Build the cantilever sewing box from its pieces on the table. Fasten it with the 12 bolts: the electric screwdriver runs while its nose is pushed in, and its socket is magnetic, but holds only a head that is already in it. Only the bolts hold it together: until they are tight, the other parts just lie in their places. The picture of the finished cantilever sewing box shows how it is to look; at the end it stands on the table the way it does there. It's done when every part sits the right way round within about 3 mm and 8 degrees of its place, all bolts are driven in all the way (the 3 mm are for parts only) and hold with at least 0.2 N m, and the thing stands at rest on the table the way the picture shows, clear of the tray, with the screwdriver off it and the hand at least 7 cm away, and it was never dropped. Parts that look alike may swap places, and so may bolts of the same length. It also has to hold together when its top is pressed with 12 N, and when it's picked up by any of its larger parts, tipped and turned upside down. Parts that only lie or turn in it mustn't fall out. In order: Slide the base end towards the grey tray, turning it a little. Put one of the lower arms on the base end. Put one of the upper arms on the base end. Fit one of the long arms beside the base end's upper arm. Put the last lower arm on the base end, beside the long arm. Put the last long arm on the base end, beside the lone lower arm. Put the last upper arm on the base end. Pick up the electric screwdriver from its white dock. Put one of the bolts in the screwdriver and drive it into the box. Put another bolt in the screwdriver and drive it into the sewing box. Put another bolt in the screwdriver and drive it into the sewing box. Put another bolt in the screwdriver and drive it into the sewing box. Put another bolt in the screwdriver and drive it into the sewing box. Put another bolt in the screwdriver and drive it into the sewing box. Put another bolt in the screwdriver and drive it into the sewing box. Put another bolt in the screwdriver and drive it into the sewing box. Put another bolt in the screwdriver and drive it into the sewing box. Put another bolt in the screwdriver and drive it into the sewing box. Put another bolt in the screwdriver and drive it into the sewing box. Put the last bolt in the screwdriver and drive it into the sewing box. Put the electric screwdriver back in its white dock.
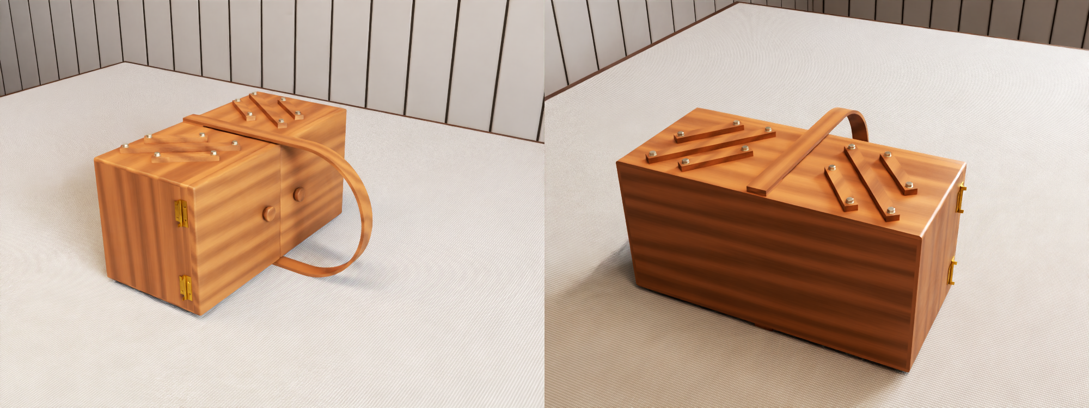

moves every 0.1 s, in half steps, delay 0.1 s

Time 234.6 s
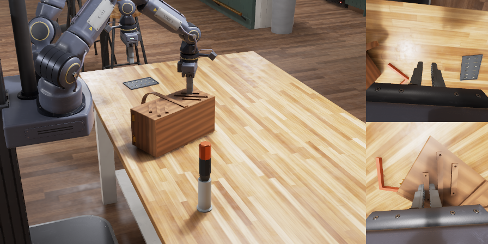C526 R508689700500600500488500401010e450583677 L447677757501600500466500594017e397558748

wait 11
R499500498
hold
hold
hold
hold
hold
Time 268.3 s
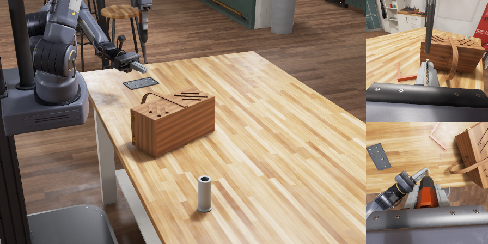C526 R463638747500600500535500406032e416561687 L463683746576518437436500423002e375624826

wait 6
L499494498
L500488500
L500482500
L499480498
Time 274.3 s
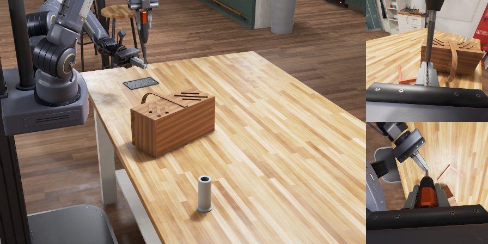C526 R463639747500600501593500536032e431562677 L463679747576518437436500423001e374619825

R498498496499506498500
R498498496500512500500
hold
hold
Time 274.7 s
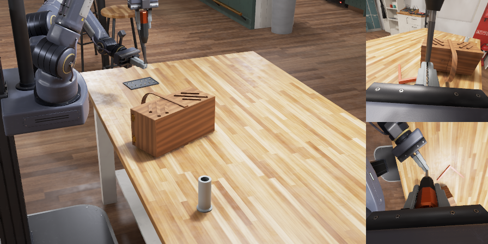C526 R463639747500600500594500535032e432562677 L463678747576518437436500423002e374619825

hold
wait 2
Re520506494
hold
hold
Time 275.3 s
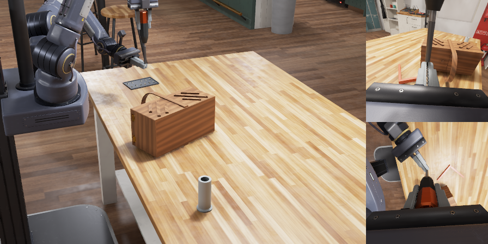C526 R463639747500600500594500535032e433563676 L463678747576518437436500423002e374619825

hold
L499498498500500500514
L499498498500500500509
hold
hold
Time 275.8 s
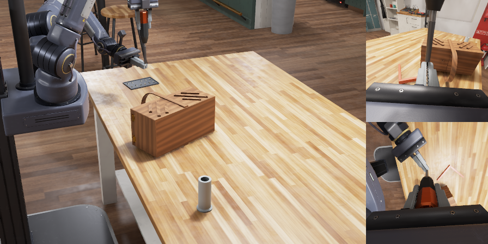C526 R463639747500600500594500535032e434563676 L463679747576518437436500423002e374619825

hold
hold
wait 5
L498506496
L498516496
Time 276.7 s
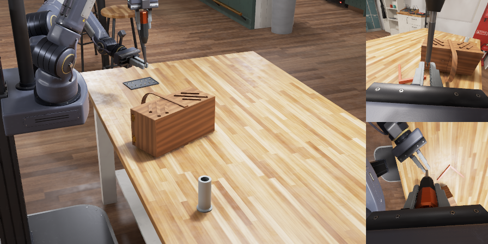C526 R463639747500600500594500535032e434563676 L463679747576518437436500423011e374619825

L500520496
L501520497
L499514498
hold
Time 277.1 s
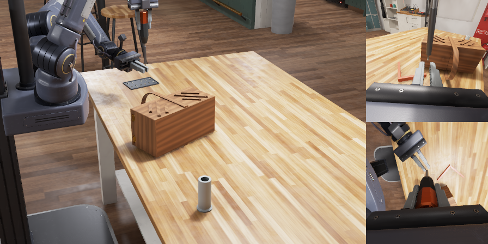C526 R463639747500600500594500535032e434563676 L463683747576518437436500423011e375623826

L498500496
hold
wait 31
R500498491500508500500 L497502504506500503500
R501496481500520500500 L496508514515500512500
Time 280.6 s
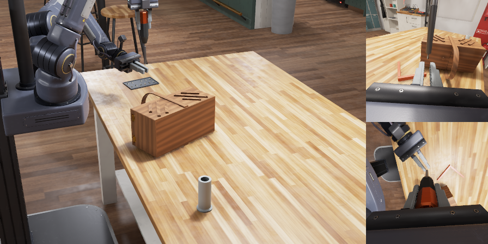C526 R463639747500600500594500535032e434563676 L463684747576518437436500423011e376623826

R505496459500532500500 L493520533527502522500
R514496432500544500500 L488536558538506530500
R520496410500550500500 L485544578545506535500
R521498398500552500500 L482548591549508537500
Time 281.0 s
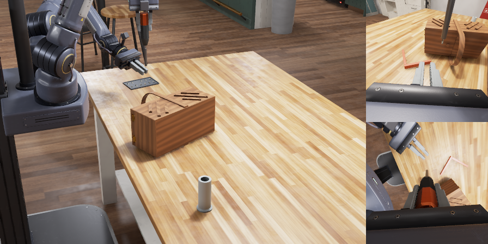C526 R465639739500600500599500512032e432560670 L461689755570541441434505425011e378607821

R520500392500552500500 L481550601547508538500
R521500394500548500500 L483550601545508538500
R522500396498546501500 L481552601545510538500
R524502395497548499500 L477550602544512540500
